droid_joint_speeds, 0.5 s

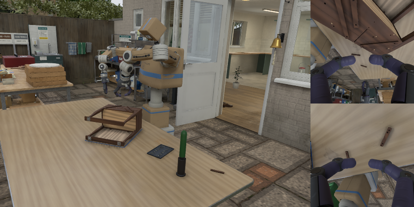R joints 95 49 -110 108 -59 7 -100, 368 -249 151, 0 30 -95, -37 -88 -28, 21, tips 0 -19 130, 0 18 130. L joints 111 48 -113 110 -57 23 -24, 373 213 245, -3 -41 -91, 100 -2 -3, 23, tips 0 20 130, 0 -19 130. Torso joints 542. Base. Camera 880 1717 654, -43 -86 -28, -90 44 4

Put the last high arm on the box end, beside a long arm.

[-0.19, -0.28, -0.13, -0.13, -0.16, -0.40, 0.50, 0.84, 0.000, 0.000, 0.000, 0.000, 0.000, 0.000, -0.14, 0.20, 0.13, -0.01, 0.29, 0.14, -0.08, 0.82, 0.000, 0.000, 0.000, 0.000, 0.000, 0.000, 0.000, 0.000, 0.000, 0.000]
